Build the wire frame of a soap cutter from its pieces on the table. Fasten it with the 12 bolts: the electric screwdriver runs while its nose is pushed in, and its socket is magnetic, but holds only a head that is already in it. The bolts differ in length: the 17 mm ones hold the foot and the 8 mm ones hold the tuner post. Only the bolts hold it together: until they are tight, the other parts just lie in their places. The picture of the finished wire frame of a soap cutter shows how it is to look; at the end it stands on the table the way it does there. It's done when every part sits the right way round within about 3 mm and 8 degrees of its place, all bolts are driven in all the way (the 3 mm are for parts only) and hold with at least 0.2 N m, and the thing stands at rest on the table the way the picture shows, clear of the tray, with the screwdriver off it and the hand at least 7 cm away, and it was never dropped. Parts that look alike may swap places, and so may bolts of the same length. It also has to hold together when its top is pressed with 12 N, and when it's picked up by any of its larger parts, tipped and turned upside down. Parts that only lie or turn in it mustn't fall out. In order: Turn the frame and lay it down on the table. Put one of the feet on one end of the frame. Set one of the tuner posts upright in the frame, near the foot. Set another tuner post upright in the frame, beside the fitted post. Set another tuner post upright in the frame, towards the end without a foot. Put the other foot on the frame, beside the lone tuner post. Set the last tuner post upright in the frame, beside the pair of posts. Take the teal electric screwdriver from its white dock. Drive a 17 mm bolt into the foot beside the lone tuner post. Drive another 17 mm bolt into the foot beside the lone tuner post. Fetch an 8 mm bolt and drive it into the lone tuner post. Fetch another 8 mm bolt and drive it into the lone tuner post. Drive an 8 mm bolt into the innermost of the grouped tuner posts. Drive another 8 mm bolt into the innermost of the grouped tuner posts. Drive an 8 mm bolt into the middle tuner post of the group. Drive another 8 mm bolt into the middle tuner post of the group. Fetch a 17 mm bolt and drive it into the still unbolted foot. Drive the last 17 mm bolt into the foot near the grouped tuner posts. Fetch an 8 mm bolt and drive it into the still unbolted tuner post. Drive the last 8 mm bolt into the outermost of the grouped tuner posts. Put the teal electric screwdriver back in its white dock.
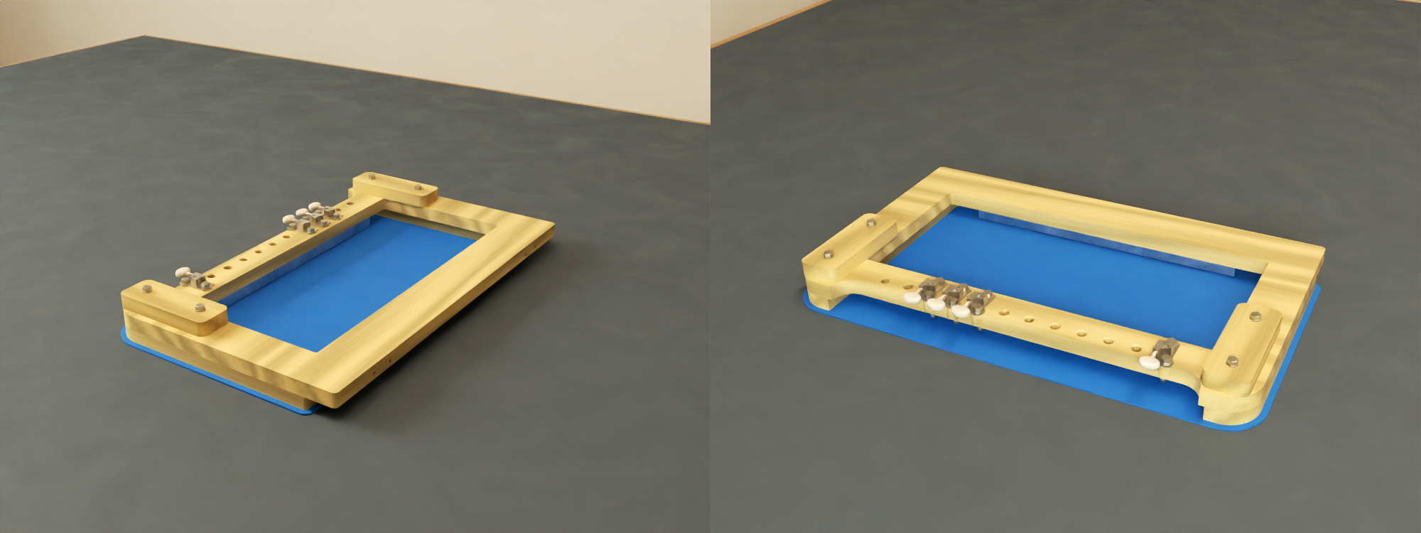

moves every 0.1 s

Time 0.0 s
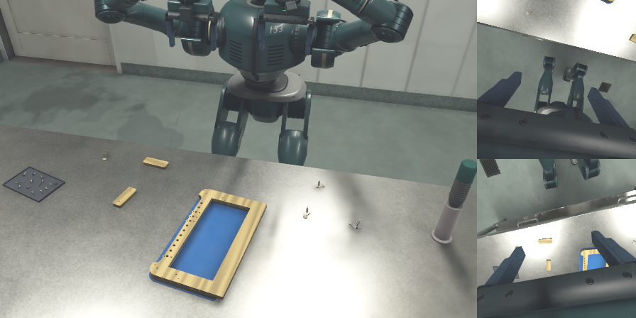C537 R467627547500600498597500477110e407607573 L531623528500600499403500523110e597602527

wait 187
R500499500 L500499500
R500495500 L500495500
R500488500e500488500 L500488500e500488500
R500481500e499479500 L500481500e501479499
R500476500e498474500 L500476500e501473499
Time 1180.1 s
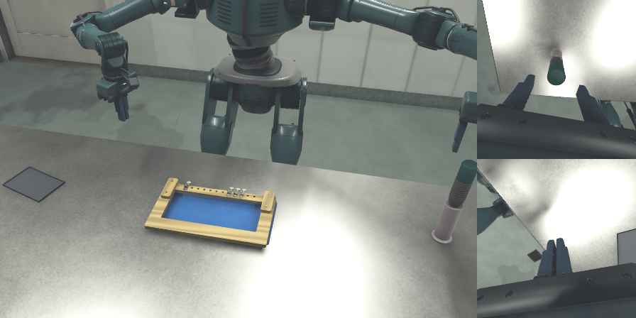C537 R419670522499600500445500416003e383630586 L627643442499600500407499536070e620603515

R500500500500500500540
R500500500500500500540
R500500500500500500539
hold
hold
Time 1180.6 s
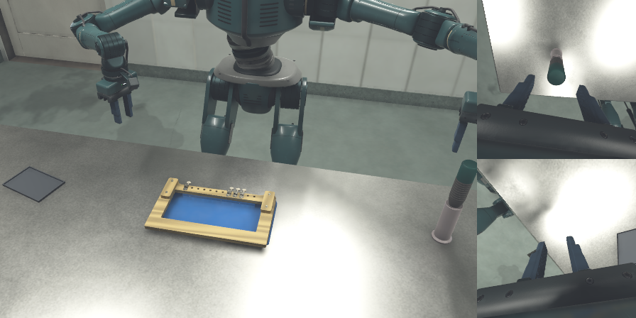C537 R419670522499600500445500416037e383630586 L627643442499600500407499536070e620603515

hold
hold
hold
hold
hold
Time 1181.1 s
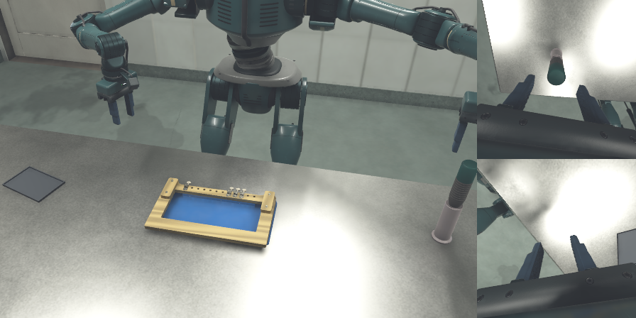C537 R419670522499600500445500416045e383630586 L627643442499600500407499536070e620603515

hold
hold
hold
hold
hold
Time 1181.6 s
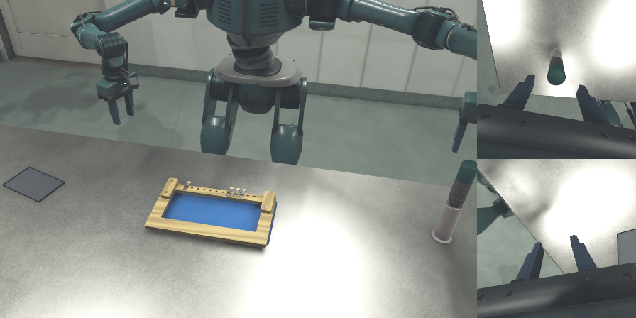C537 R419670522499600500445500416045e383630586 L627643442499600500407499536070e620603515

done
